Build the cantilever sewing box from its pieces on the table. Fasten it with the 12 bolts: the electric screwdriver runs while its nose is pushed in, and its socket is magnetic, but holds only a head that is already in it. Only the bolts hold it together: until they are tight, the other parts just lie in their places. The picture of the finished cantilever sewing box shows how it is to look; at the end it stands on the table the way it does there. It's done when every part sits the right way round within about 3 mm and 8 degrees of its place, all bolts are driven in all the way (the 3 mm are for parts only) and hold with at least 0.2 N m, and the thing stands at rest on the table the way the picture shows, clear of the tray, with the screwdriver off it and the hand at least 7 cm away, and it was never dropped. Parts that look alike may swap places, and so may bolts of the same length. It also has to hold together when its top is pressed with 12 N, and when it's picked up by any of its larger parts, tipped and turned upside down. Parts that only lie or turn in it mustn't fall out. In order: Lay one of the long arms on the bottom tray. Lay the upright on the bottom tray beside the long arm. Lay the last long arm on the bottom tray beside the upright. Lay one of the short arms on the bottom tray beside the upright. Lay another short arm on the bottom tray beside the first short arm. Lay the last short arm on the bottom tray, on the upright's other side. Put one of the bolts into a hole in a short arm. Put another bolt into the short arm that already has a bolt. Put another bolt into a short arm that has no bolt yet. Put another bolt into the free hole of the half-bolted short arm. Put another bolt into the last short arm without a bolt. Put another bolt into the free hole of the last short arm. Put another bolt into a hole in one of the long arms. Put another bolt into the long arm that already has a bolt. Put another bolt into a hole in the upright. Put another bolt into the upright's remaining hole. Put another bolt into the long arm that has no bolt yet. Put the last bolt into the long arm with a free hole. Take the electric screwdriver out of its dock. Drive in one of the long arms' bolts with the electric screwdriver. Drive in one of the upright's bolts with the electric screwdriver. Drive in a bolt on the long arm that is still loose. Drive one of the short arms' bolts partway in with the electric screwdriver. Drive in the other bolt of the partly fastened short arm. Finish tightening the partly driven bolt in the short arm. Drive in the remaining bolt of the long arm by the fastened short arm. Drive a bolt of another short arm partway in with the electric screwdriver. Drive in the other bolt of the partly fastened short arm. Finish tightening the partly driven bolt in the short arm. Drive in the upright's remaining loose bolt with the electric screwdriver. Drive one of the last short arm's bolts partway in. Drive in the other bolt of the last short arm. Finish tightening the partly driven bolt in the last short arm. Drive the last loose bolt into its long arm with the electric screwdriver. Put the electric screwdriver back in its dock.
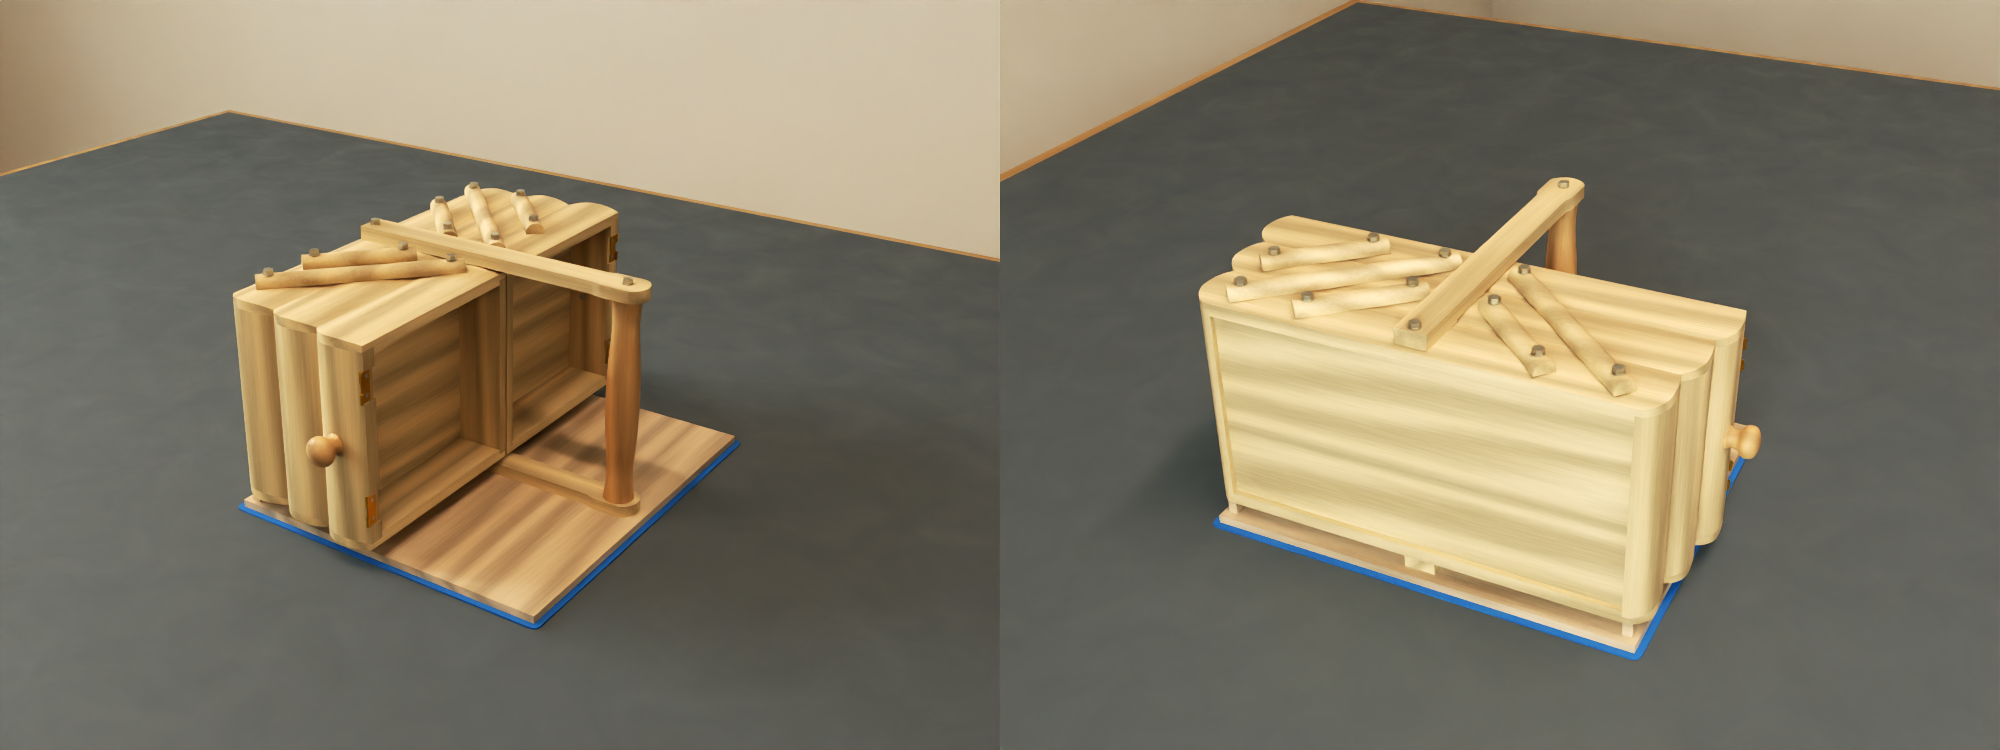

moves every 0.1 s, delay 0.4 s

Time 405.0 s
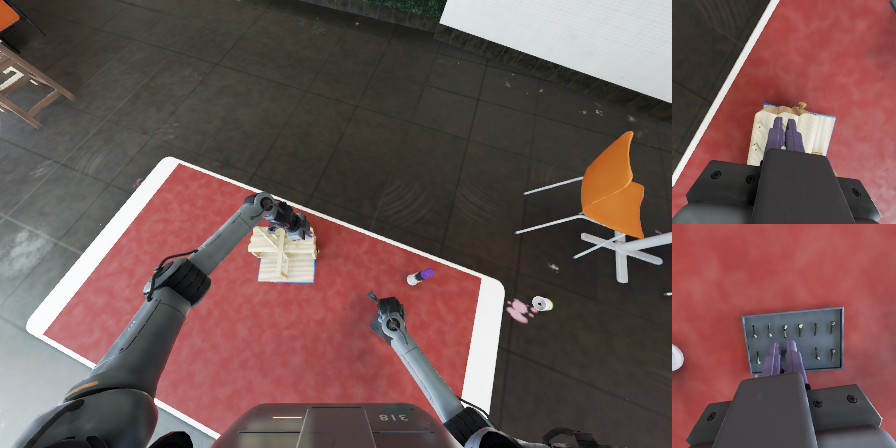C569 R556757248522596485448499415010e571648189 L470718323532595502503501400006e414624262 E500569

hold
hold
hold
hold
